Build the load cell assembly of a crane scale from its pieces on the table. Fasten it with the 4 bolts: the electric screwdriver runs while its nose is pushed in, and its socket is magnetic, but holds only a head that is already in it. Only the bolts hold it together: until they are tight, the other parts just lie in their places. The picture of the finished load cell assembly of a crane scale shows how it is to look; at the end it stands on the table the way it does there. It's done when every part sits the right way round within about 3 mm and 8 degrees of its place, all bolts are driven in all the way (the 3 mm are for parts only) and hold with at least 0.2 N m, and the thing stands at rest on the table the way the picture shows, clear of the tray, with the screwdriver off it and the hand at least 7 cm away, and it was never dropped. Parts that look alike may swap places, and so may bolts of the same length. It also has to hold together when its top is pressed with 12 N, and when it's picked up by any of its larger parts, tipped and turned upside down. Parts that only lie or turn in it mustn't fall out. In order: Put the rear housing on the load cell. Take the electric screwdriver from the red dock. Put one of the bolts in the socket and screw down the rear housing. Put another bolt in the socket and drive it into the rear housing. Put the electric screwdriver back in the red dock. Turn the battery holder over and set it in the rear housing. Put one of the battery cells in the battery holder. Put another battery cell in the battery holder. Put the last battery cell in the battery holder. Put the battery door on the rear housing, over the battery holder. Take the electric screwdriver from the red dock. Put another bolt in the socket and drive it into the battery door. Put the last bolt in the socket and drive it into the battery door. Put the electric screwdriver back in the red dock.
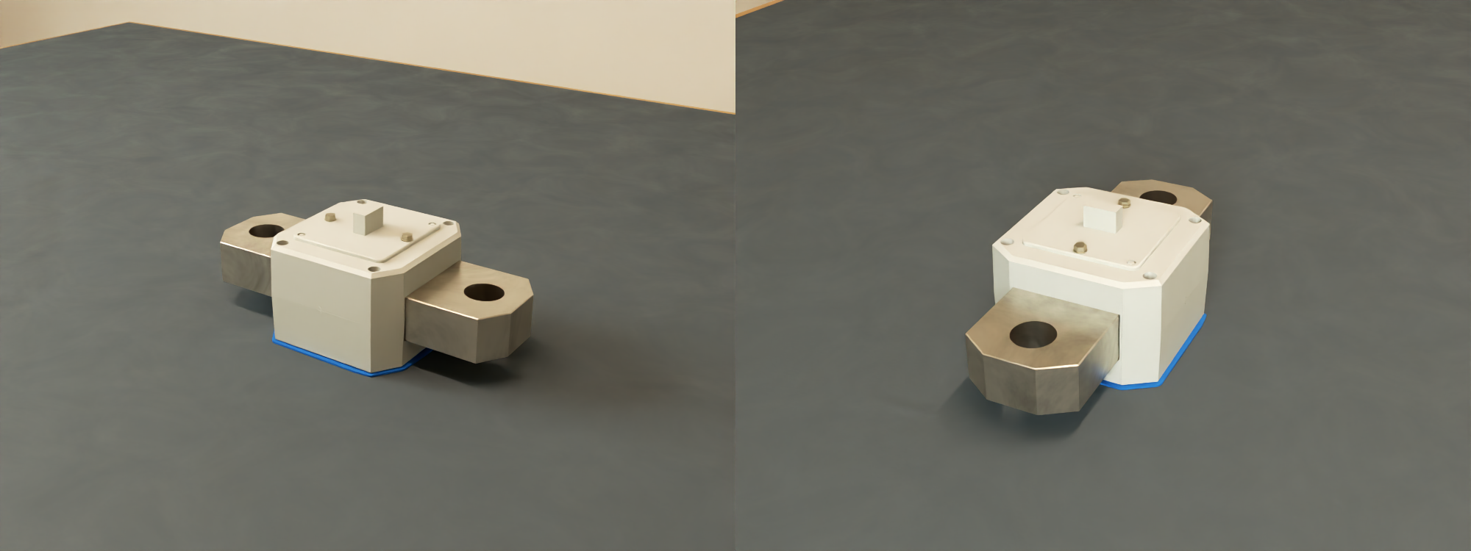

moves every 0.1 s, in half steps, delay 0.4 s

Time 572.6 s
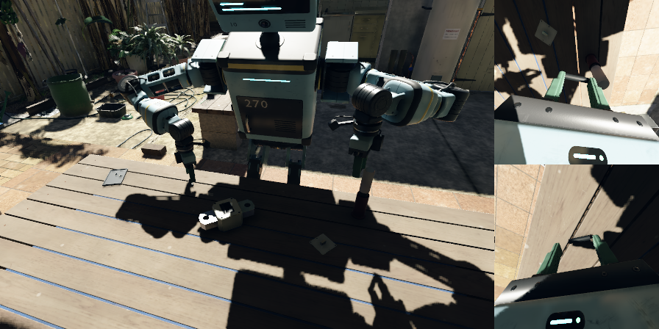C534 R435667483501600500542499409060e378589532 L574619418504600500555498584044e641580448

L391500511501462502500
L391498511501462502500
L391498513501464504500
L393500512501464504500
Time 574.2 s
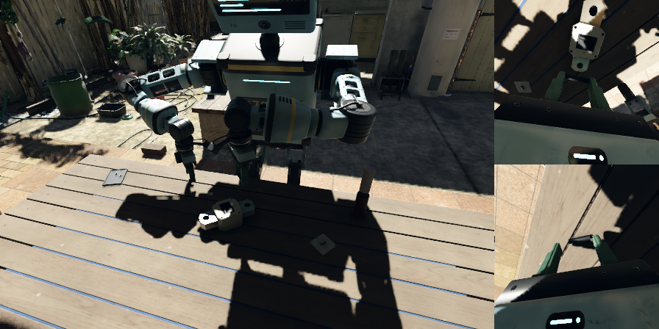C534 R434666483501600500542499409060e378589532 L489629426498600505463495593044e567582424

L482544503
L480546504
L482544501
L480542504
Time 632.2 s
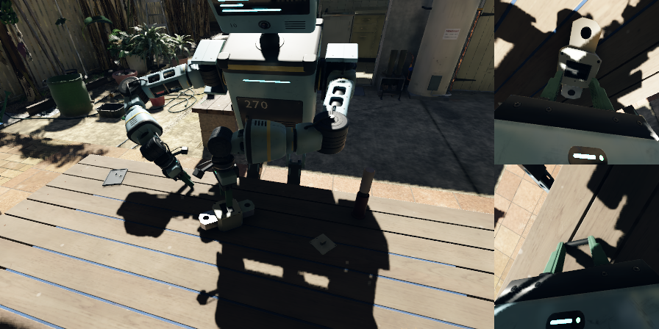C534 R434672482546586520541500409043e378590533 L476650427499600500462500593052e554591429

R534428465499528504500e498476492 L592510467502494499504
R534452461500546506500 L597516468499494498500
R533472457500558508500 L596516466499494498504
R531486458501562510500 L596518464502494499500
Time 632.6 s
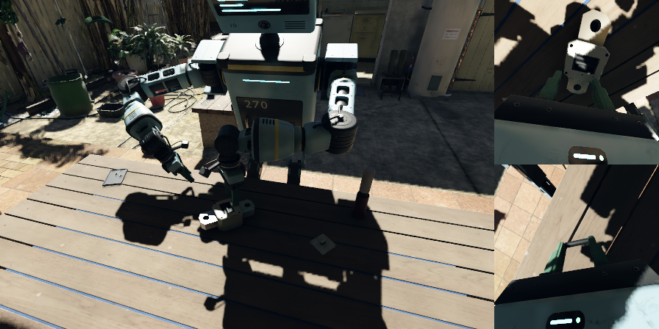C534 R436662479546587519538500408043e378589533 L484648424499600500461500592056e559590427

R528494461501562510500 L593516462502494499504
R529498463501562510500 L593518462502494499500
R527498463503562510500 L592518465500494500503
R524498462505562509500 L593518462499494498500
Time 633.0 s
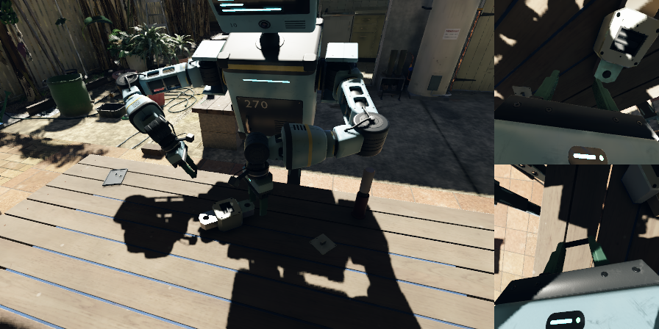C534 R444652470545589503504501400043e378585532 L505651417499600500456500590064e579591424

R524498462507562508500e512506449 L593518462499494498504e572492517
R525500464506562507500 L594518464502494499500
R523500466508562506500 L588518466502494499503
R524500468510562505500 L582522468500494500500
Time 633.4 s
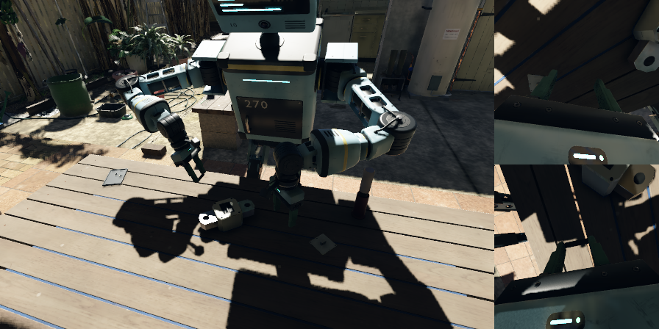C534 R450651462535593486459501409043e379587526 L525655409499600500452499588071e598592426

R524500468510562505500 L564530475500494500500
R524500468509562504500 L535538486
R524500468509562504500e536510437 L515534496
R525500470511560501500 L504516499
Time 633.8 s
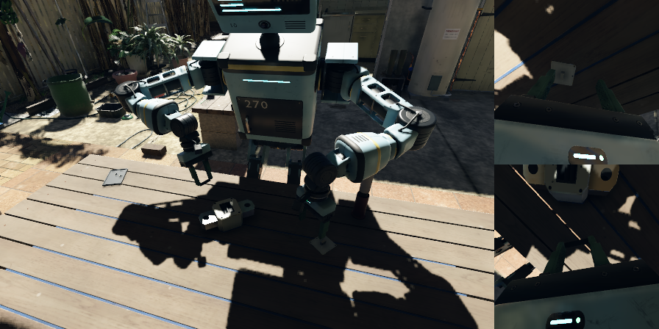C534 R455651454521595478422503438043e382589515 L545659401500600501449499586078e613591431

R525498470511560501500
R528500473510562499500
R529498471508560498500
R527500471510560497500e541508455
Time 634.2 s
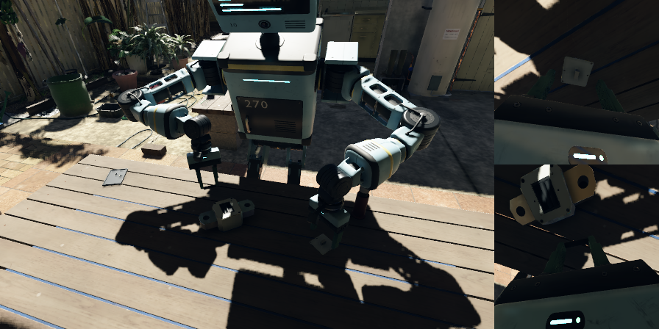C534 R461651446507598479401504485043e392593498 L552666398500600501447499585078e618593434

R527498469509562495500
R528498469509560495500
R531500472508560493500
R531502472506560492500
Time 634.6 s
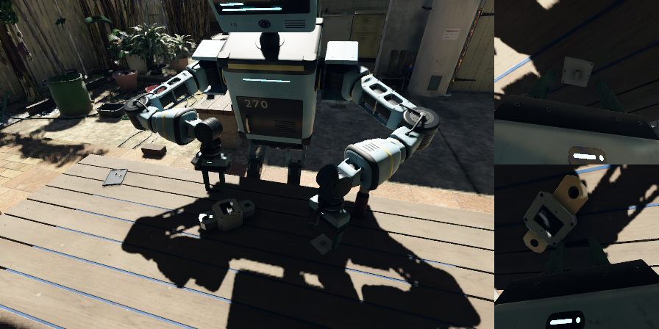C534 R467651440501599484403505525043e399596490 L552666398500600501447499585078e618593434

R529504471504560493500
R527504469504560493500
R522512475504548493500
R514520485501530496500
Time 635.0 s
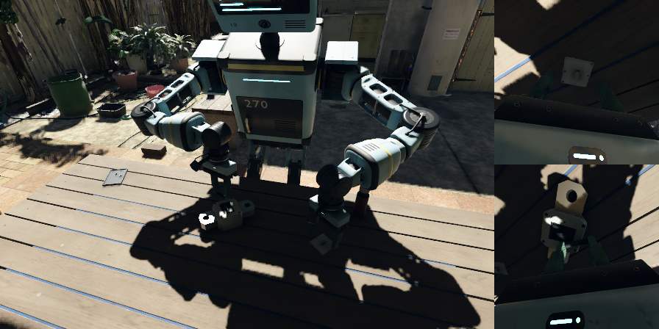C534 R473651434499600491425505566043e408598481 L552666398500600501447499585078e618593434

R508522493499516498500
R503512497499506498500
hold
R500498500500500500500
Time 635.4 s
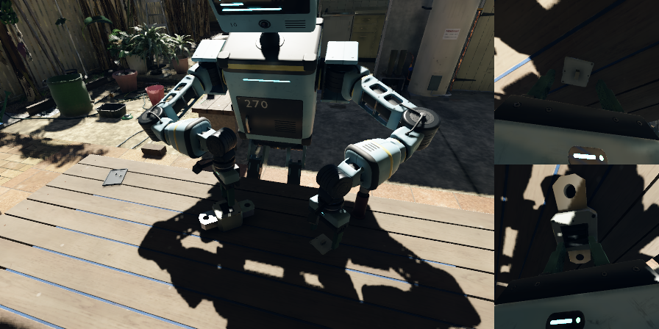C534 R478653428502600495456506590043e415602477 L552666398500600501447499585078e618593434

hold
R500500500
hold
hold
hold
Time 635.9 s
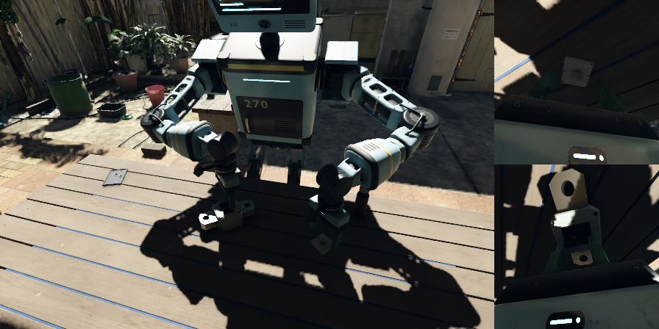C534 R479655427502600494461506592043e416604477 L552666398500600501447499585078e618593434

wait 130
R498506501502502499500
R498510501502504501500
R498508501502502501500
R499506502
hold
R499502502
R499502502
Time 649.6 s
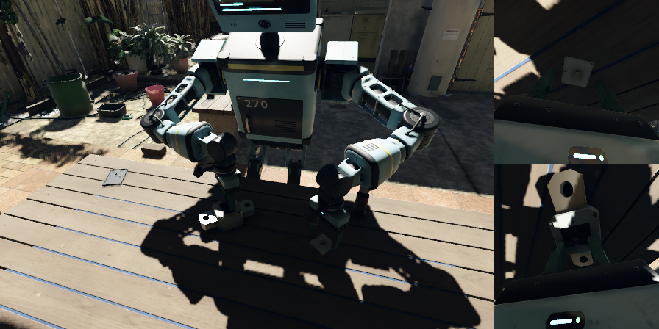C534 R479656428502600495462505592043e416604477 L552666398500600501447499585078e618593434

R499502504
R501502502
R501504502502500501500
R501506502504500501500
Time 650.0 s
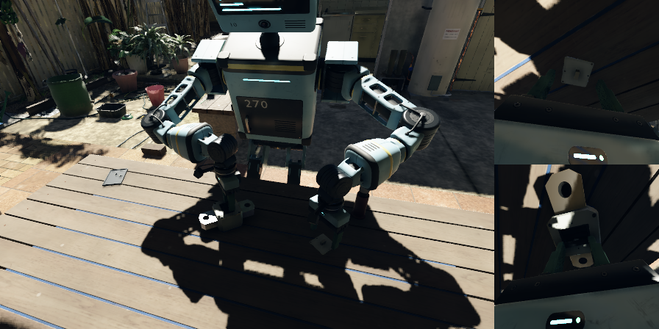C534 R478657428502600496462505592043e416605477 L552666398500600501447499585078e618593434

R500506500504500501500
R500506500505500503500
R502504499505500503500
R501502498504500501500
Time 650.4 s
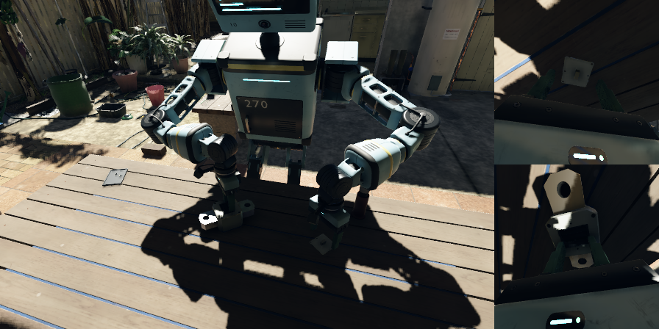C534 R478657428501600496462504592043e416605477 L552666398500600501447499585078e618593434

hold
hold
hold
hold
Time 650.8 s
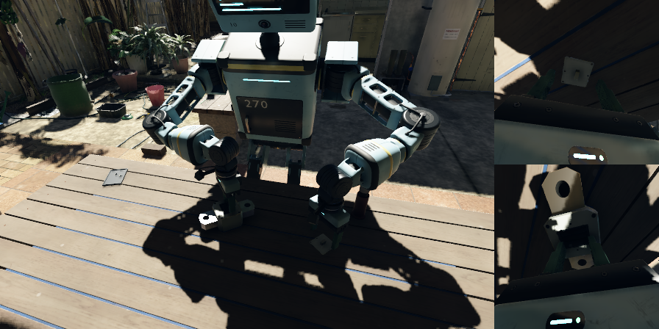C534 R479659428500600500462500592043e418605476 L552666398500600501447499585078e618593434

hold
hold
hold
hold
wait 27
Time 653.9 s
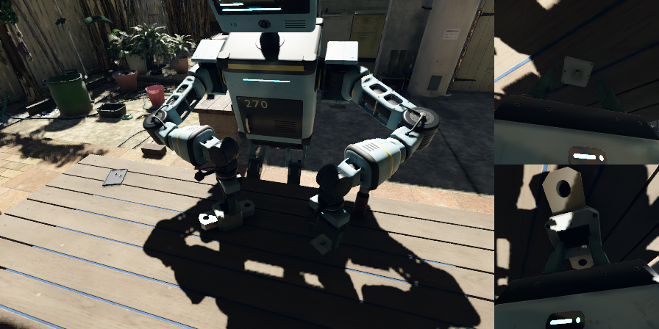C534 R479659428500600501462499592043e418605476 L552666398500600501447499585078e618593434

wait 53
R500500500500500500514
R500500500500500500508
hold
R500488500
R500468500
R500458500e493474492
R500460500
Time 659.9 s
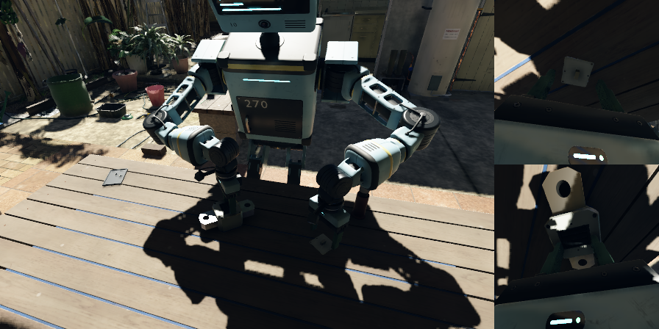C534 R479659428500600501462499592051e418605476 L552666398500600501447499585078e618593434

R500474500
L500500500
hold
hold
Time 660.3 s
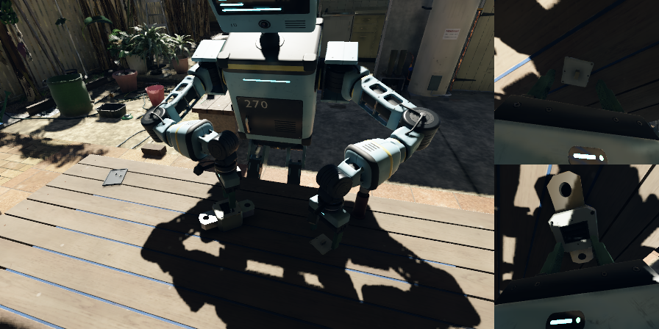C534 R479652428500600501462500592051e418602475 L552666398500600501447499585078e618593434

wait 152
L500500500500500500476
L500504500
L501510502498500501460
L501516504498500501468
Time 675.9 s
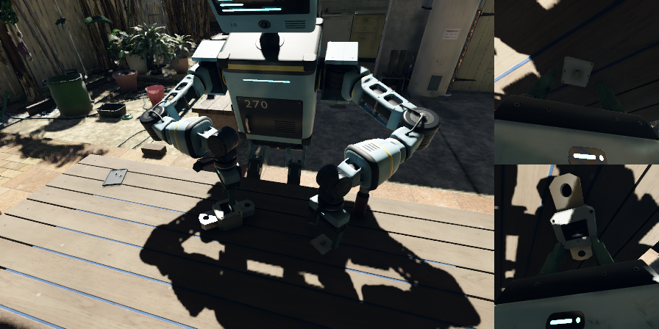C534 R479650428500600501462499592051e417600474 L552666398500600501447499585078e618593434

L503518503500500500476
L501522502
L498528501
L498524501
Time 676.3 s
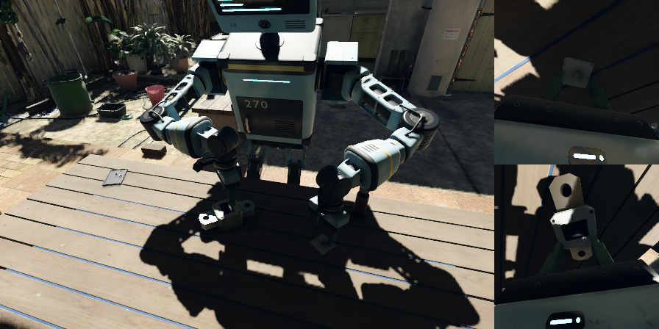C534 R479650428500600501462499592051e417600474 L552667398499600500447500585039e618594434

hold
hold
L502500499500500500478
hold
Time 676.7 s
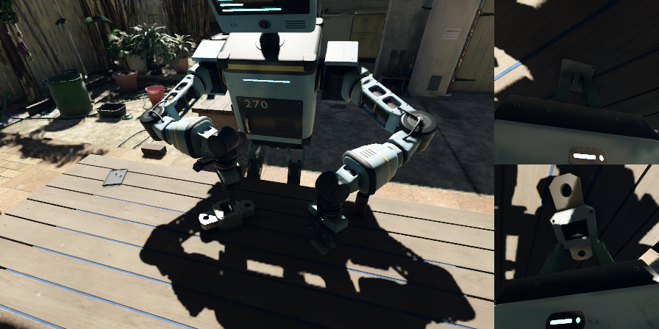C534 R479650428500600501462499592051e417600474 L552672399500600501447499585022e617596434

hold
hold
hold
hold
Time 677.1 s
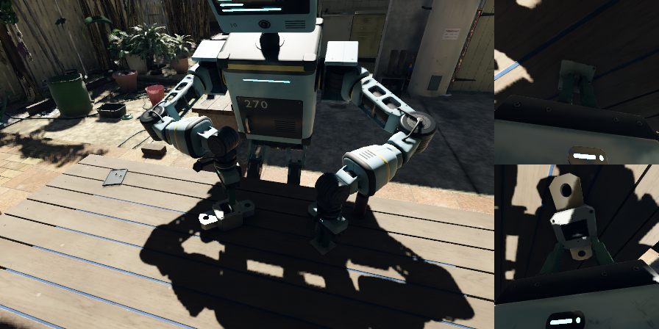C534 R479650428500600501462499592051e417600474 L552673399500600500447499585008e617596434

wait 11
R496498501500498500503 L498496501
R484492509500488500500 L492476500
R466488518500474500492 L482450503
R439492532500458500500 L470426511499504498500
R419500542500444500490 L455418517499512498500e482464482
R413506544500438500500 L434434523500530500500
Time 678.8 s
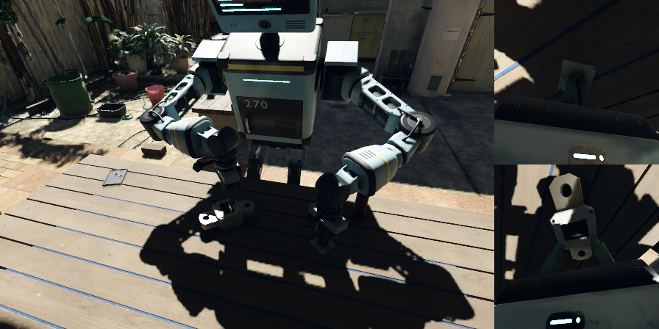C534 R478650428500600501461499592054e417600475 L552673399500600501447499585007e617596434

R411510545500438500500 L417456528500548500500
R411510547500438500500 L410480534502558499500
R411508547500436500494 L413494536502560501500
R413508546500436500500 L414498535501562502500
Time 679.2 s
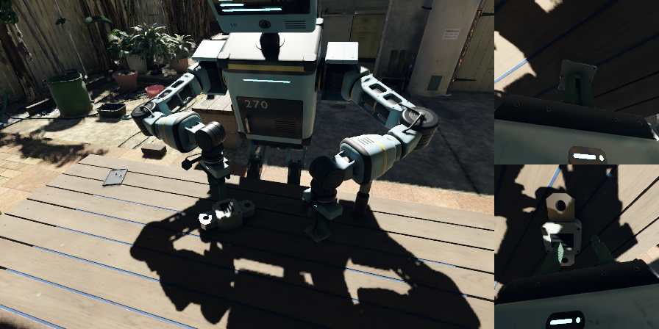C534 R466648434500600500436500577054e406598482 L546659401500600500450500587007e615591432

R414508548500436500500 L414496533501564502500
R414508548500436500500 L414498533501564502500
R413508546501438502495e463472581 L414498533501562502500e421494492
R413508546501438502500 L413498536500564500500
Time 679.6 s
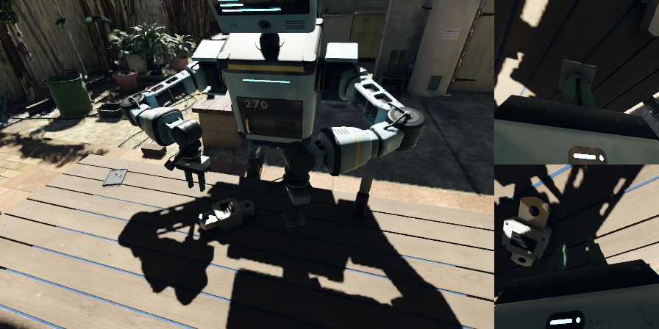C534 R447650444500600500408500539038e392595498 L527653408500600501489499599007e602590426

R415508545500436500497 L412498534500564500500
R414510548502436499500 L413498536500562500500
R413510546500436500497 L412494534501562502500
R411510547500436500500 L416498533501562502500
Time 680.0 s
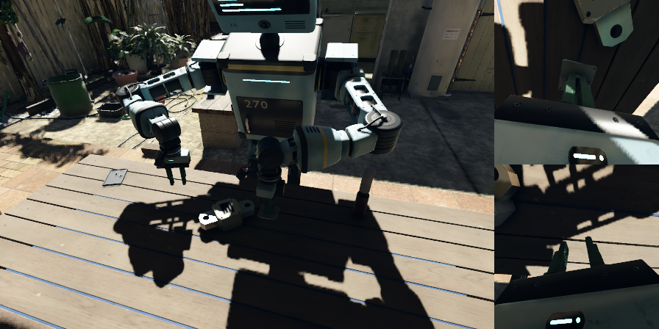C534 R428652455499600499400499492033e382590517 L508652415499600501536499593007e585589424

R411510547500436500497 L423504531500558500500
R413508544500436500500 L445516520500542500500
R413506544500436500497 L468526511500524500500
R414506548500436500500 L487522504
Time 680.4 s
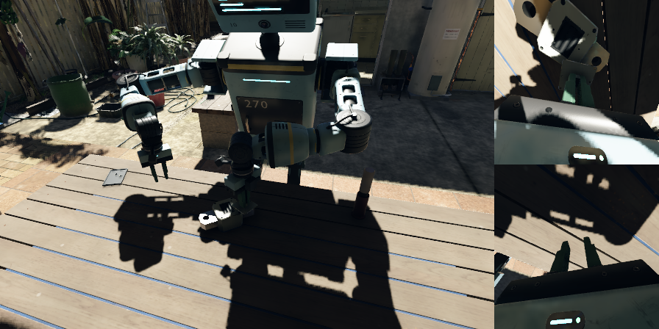C534 R409654465500600499415499447027e378585534 L489651423500600502575499566007e566589425

R415506550500438500500
R416506549500436500500 L500500500
R418506547501436502495
R416508547501436502500
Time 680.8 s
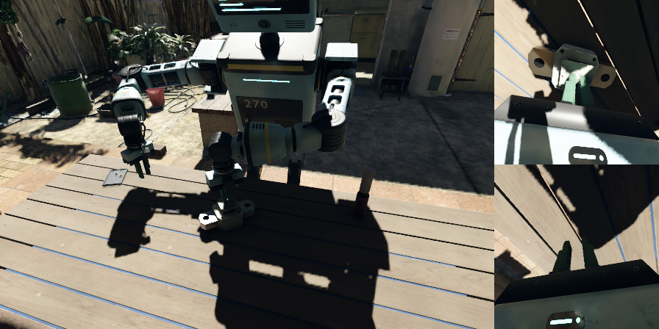C534 R390656475500600499450500414021e377580549 L477655428501600502592498538007e553590429

R416512547500436500497
R414512548500438500500
R417514545502440499500
R426518538501448502500
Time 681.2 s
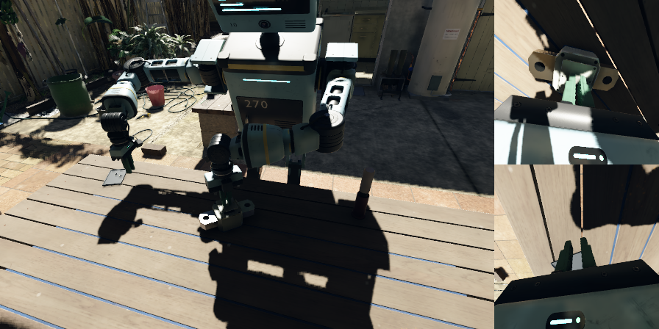C534 R371657486500600499495499400016e378576558 L476656428501600502593499538007e552590429

R443526527501460502500
R465534516500476500500
R485538506500490500503
R496526501
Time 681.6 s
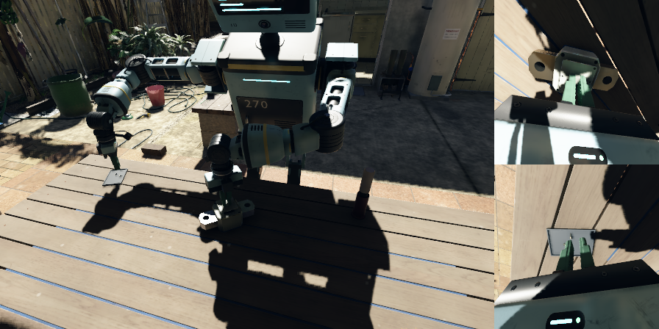C534 R351661497501600500545500410013e379574562 L476656428501600502593499538007e552590429

R498508501501500502495
hold
hold
hold
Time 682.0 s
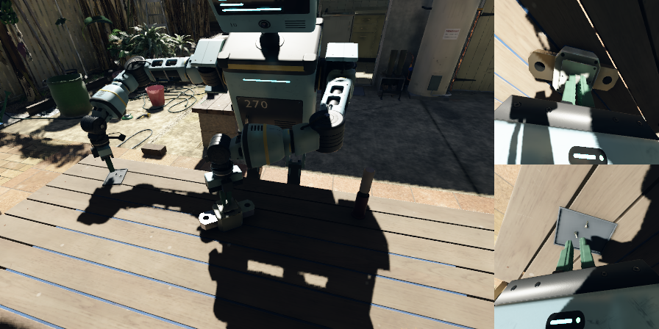C534 R344667500501600500558499418016e379576559 L476656428501600502593499538007e552590429

hold
hold
hold
hold
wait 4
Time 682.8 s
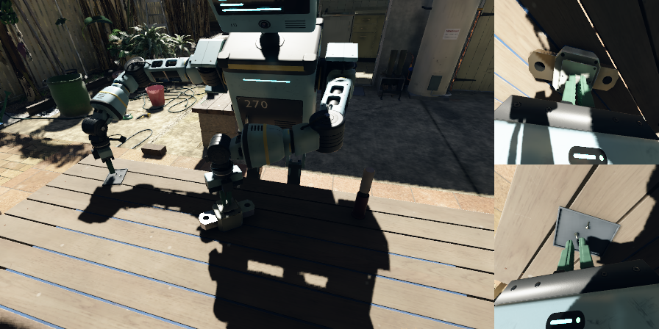C534 R344668500500600500558500418011e378577559 L476656428501600502593499538007e552590429

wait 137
L498504494
L498508492
L496510495
L498508499
hold
hold
hold
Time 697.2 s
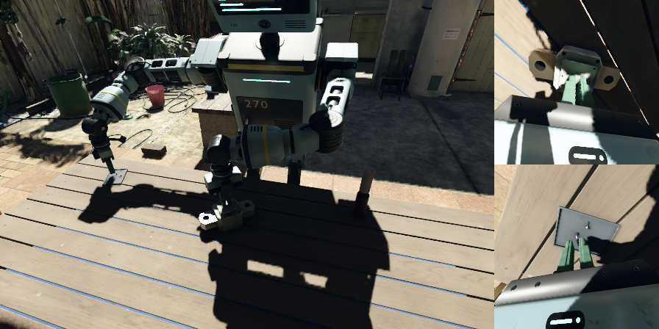C534 R344668500500600500558500418011e378577559 L476657427501600502593499538007e552591430

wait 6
L500500500500498500500
L502502501
L502504501
L500506500
L500506500
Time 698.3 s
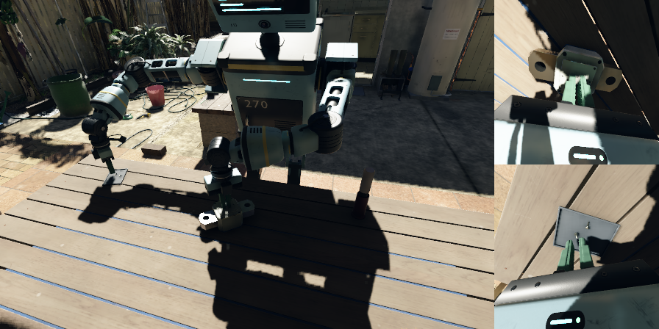C534 R344668500500600500558500418011e378577559 L476657427501600502592499538007e551591430

hold
L500498500
hold
hold
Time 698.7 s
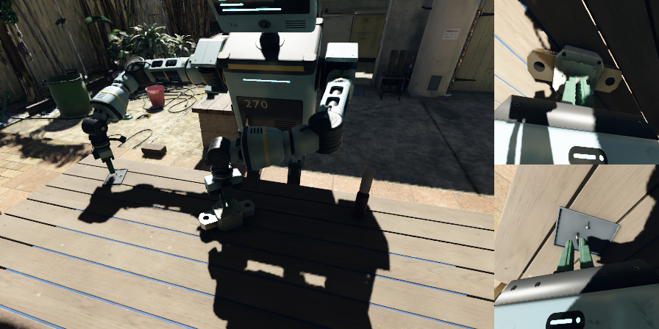C534 R344668500500600500558500418011e378577559 L476658427501600502592499539007e552592430

hold
hold
hold
hold
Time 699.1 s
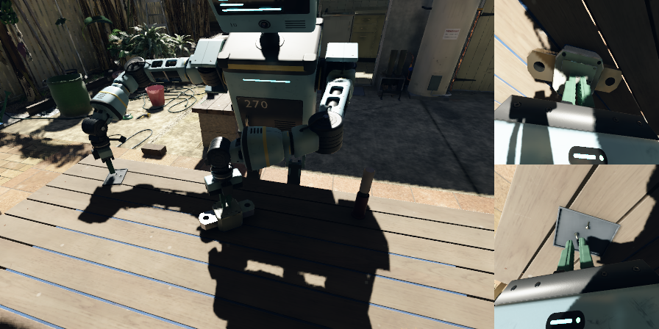C534 R344668500500600500558500418011e378577559 L476658427501600502592499539007e552592430

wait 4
L502502499
hold
hold
L500502500
L500504500
L500506500
hold
L500506500
L500500500
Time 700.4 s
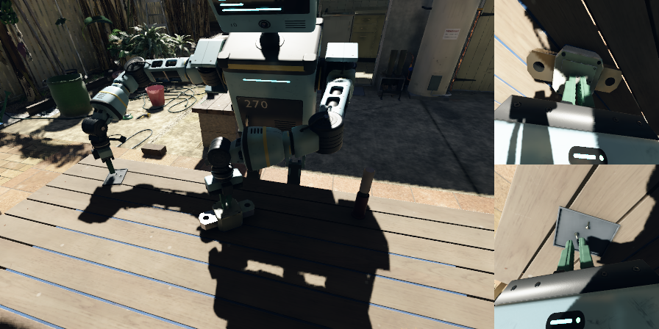C534 R344668500500600500558500418011e378577559 L476658427501600502592499539007e552592430

hold
hold
hold
hold
hold
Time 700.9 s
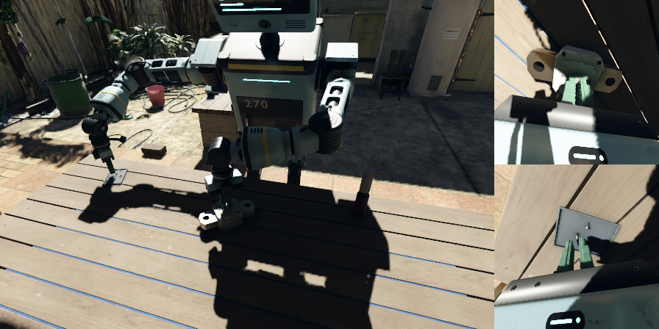C534 R344668500500600500558500418011e378577559 L476658427501600502592499539007e552592430

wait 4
L500502500
L502504499
hold
hold
L502502499
hold
hold
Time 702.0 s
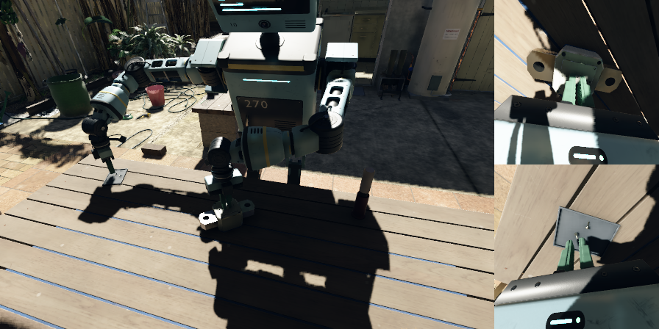C534 R344668500500600500558500418011e378577559 L476658427500600501592499539007e552592430

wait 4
L502502499500498500515
hold
hold
hold
L500488500
L498468501
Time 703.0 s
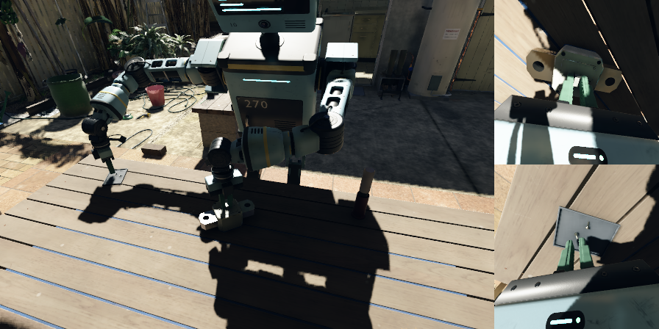C534 R344668500500600500558500418011e378577559 L476658427500600501592499539022e552592430

L499452498
L500448500
L501460502
hold
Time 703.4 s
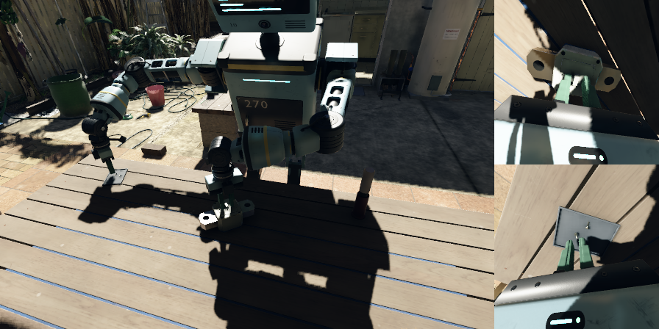C534 R344668500500600500558500418011e378577559 L476655427500600502592499539022e552590429

hold
hold
L500500500
hold
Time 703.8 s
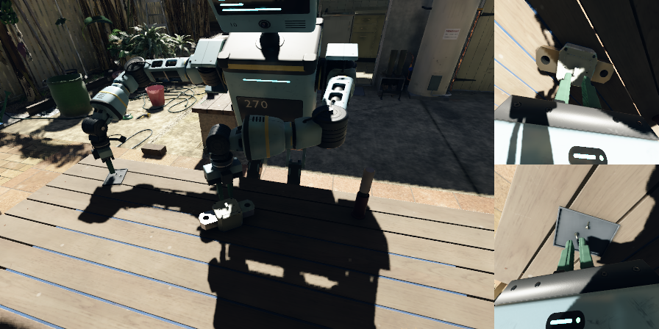C534 R344668500500600500558500418011e378577559 L476647427500600501592499539022e553586428

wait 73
L506488500
L515464500
L527438499
L539416497
L550408500502496499505
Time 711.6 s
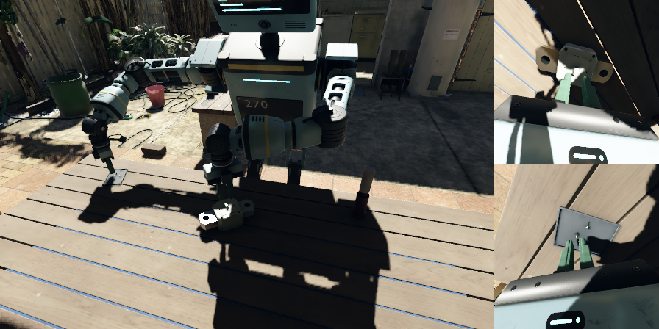C534 R344668500500600500558500418011e378577559 L476647427500600502592499539022e553586428

L559414504502488499500
L574436504500476500500
L592462502499460498500
L605484503501450498503
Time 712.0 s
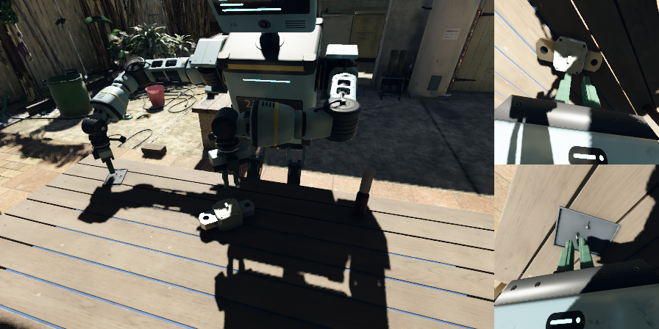C534 R344668500500600500558500418011e378577559 L483632427500600501592499540022e559580426

L609496502502444499500
L609500502500442500503
L611502501500440500500
L609502502501440498504e609498524
